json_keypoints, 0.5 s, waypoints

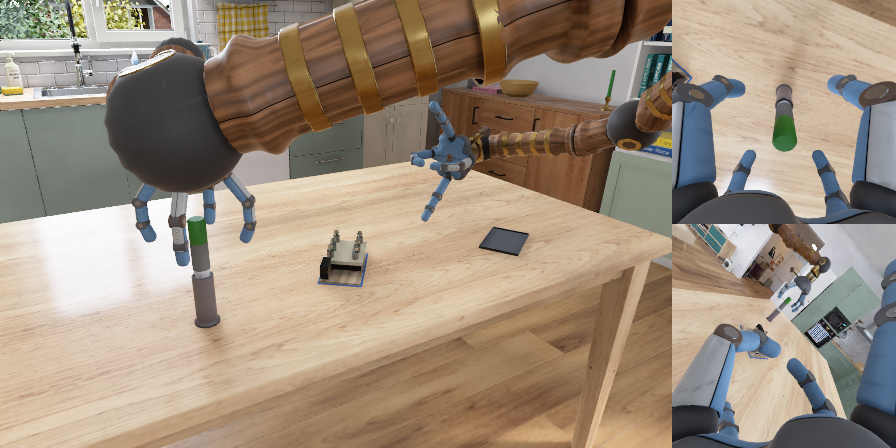R 713 -282 193, 0 100 0, 100 0 0, 19, tips 0 -19 162, 146 0 157, 0 20 163, -146 0 158. L 752 340 182, 0 0 -100, -71 71 0, 153, tips 0 90 179, 83 0 179, 0 -82 179, -83 0 179. Base. Camera 19 726 524, 66 -65 -38, -70 -71 0
{"right": {"points": [713.6, -401.9, 194.0, 693.6, -282.0, 193.5, 733.0, -281.9, 193.5], "thumb": [0.0, -19.4, 162.4], "index": [145.9, -0.1, 157.3], "middle": [0.2, 19.5, 162.9], "ring": [-146.0, -0.1, 157.6]}, "left": {"points": [752.7, 339.8, 301.7, 691.1, 401.3, 182.0, 813.7, 279.2, 181.3], "thumb": [0.0, 90.3, 179.2], "index": [82.6, 0.0, 178.9], "middle": [0.0, -82.3, 178.9], "ring": [-83.3, -0.2, 179.0]}, "base": [0.0, 0.0, 0.000]}

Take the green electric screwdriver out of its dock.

{"right": {"points": [713.6, -401.7, 193.8, 693.4, -281.7, 193.4, 733.1, -281.6, 193.5], "thumb": [0.0, -19.5, 162.4], "index": [145.8, -0.1, 157.4], "middle": [0.2, 19.9, 162.3], "ring": [-145.5, -0.2, 157.7]}, "left": {"points": [752.9, 340.4, 260.8, 704.6, 389.0, 141.0, 801.3, 293.0, 140.6], "thumb": [0.0, 73.1, 179.2], "index": [60.0, 0.0, 178.9], "middle": [0.0, -59.7, 178.8], "ring": [-60.8, -0.2, 178.9]}, "base": [-0.1, 0.0, 0.000]}
